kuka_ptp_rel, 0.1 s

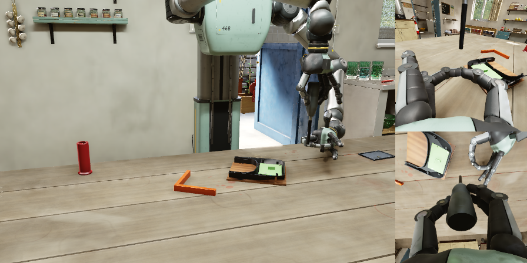R joints 103 -9 -113 64 -72 23 74, 569 83 1030, -1 1 -100, 0 100 1, 27, tips 0 -23 144, 23 18 146, 0 22 146, -23 78 145. L joints 16 47 -66 82 15 36 134, 523 129 860, 58 -82 -3, -82 -58 2, 0, tips 0 8 128, 23 -89 140, 0 -5 130, -23 -77 145. Torso joints 824. Base. Camera 1482 -562 1211, -93 27 -26, 28 96 0

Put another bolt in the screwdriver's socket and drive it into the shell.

R: GRIP(11.3)
L: PTP_REL {A1 0.75, A2 -1.62, A3 -0.01, A4 -0.99, A5 -0.53, A6 -0.40, A7 -0.48}
